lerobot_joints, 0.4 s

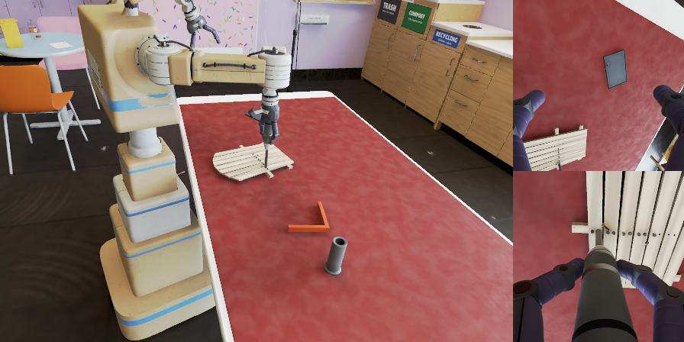R joints 92 35 -97 100 -83 -2 65, 401 -251 147, 4 1 -100, 0 100 1, 25, tips 0 -19 145, 0 23 146. L joints 146 44 -123 129 -68 10 -2, 399 293 345, 43 0 -90, 90 13 42, 109, tips 0 63 146, 0 -62 147. Torso joints 517. Base. Camera -248 -1185 758, 45 70 -56, 86 -51 6
{"right_j1.pos": 92.3, "right_j2.pos": 34.6, "right_j3.pos": -96.5, "right_j4.pos": 99.9, "right_j5.pos": -82.6, "right_j6.pos": -2.1, "right_j7.pos": 64.9, "right_grip.pos": 20, "right_thumb_x.pos": 0.0, "right_thumb_y.pos": -19.4, "right_thumb_z.pos": 145.1, "right_index_x.pos": 0.0, "right_index_y.pos": 22.5, "right_index_z.pos": 146.3, "left_j1.pos": 146.3, "left_j2.pos": 43.9, "left_j3.pos": -122.6, "left_j4.pos": 129.3, "left_j5.pos": -68.2, "left_j6.pos": 9.7, "left_j7.pos": -1.5, "left_grip.pos": 87, "left_thumb_x.pos": 0.0, "left_thumb_y.pos": 63.3, "left_thumb_z.pos": 146.4, "left_index_x.pos": 0.0, "left_index_y.pos": -62.4, "left_index_z.pos": 146.8, "t1.pos": 517.2, "forward.pos": 0.0, "left.pos": 0.0, "turn_left.pos": 0.0}

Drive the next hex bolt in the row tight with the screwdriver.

{"right_j1.pos": 89.1, "right_j2.pos": 34.8, "right_j3.pos": -95.0, "right_j4.pos": 99.0, "right_j5.pos": -82.7, "right_j6.pos": -4.6, "right_j7.pos": 63.8, "right_grip.pos": 9, "right_thumb_x.pos": 0.0, "right_thumb_y.pos": 5.3, "right_thumb_z.pos": 133.2, "right_index_x.pos": 0.0, "right_index_y.pos": -16.0, "right_index_z.pos": 126.7, "left_j1.pos": 145.3, "left_j2.pos": 43.9, "left_j3.pos": -123.0, "left_j4.pos": 129.6, "left_j5.pos": -67.7, "left_j6.pos": 8.4, "left_j7.pos": -1.2, "left_grip.pos": 86, "left_thumb_x.pos": 0.0, "left_thumb_y.pos": 63.0, "left_thumb_z.pos": 146.3, "left_index_x.pos": 0.0, "left_index_y.pos": -62.7, "left_index_z.pos": 146.8, "t1.pos": 525.3, "forward.pos": 0.0, "left.pos": 0.2, "turn_left.pos": 0.0}
